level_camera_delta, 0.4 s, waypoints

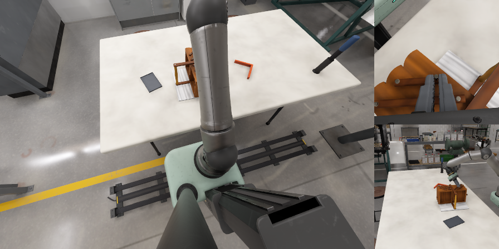R 56 478 551, -35 76 -55, -85 0 53, 6. Base. Camera 662, 0 91 40, 100 0 0

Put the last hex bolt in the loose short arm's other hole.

R500509500500500500494
